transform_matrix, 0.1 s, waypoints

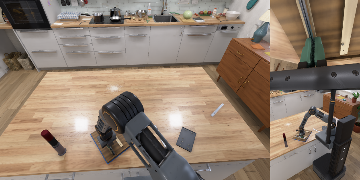R 398 297 38, 0 1 -100, 56 -83 -1, 4. Base. Camera 23 161 829, 73 -5 -68, -7 -100 0
matrix: 0.826 0.564 0.001 0.398 0.564 -0.826 0.008 0.297 0.005 -0.006 -1.000 0.038; gripper: 0.004
base: 0.000 0.000 0.000

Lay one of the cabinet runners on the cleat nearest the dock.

matrix: 0.827 0.562 0.003 0.398 0.562 -0.827 0.004 0.297 0.005 -0.002 -1.000 0.034; gripper: 0.000
